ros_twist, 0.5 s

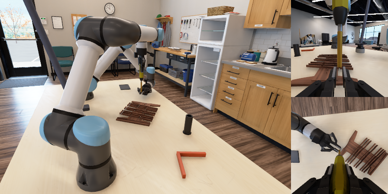R 475 195 267, 2 -1 -100, -10 -99 1, 28. L 489 208 71, -64 -77 0, -77 64 0, 14. Camera 39 -926 521, 36 85 -37, 92 -38 3

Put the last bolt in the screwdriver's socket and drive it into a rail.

right_twist: {linear: {x: -0.004, y: -0.068, z: 0.000}, angular: {x: 0.00, y: 0.00, z: 0.00}}
right_gripper: {position: 0.019}
left_twist: {linear: {x: 0.040, y: 0.053, z: 0.007}, angular: {x: 0.00, y: 0.00, z: 0.00}}
left_gripper: {position: 0.014}
